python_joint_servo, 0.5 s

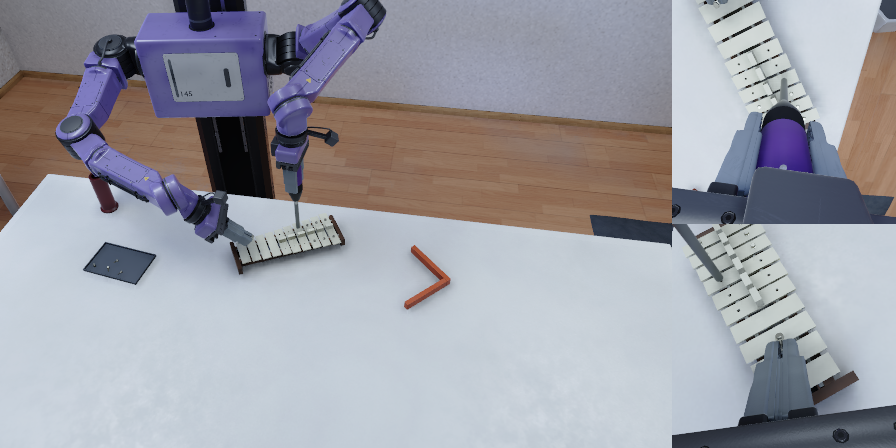R joints 78 12 97 69 90 63 -60, 565 130 69, 0 71 -70, 100 -1 -2, 2. L joints 148 40 34 100 -23 -90 -45, 500 253 190, -1 -2 -100, -97 26 0, 37. Torso joints 625. Base. Camera 1466 340 1040, -70 1 -72, 2 100 -1
right.servo_j([1.359, 0.210, 1.695, 1.196, 1.572, 1.106, -1.052])
right.gripper.move(0.002)
left.servo_j([2.574, 0.702, 0.599, 1.745, -0.398, -1.574, -0.791])
left.gripper.move(0.037)
torso.move(0.625)
base.move(0.000, 0.000, 0.000)

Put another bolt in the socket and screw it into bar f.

right.servo_j([1.297, 0.179, 1.711, 1.156, 1.587, 1.041, -1.106])
right.gripper.move(0.000)
left.servo_j([2.579, 0.699, 0.599, 1.755, -0.408, -1.561, -0.785])
left.gripper.move(0.029)
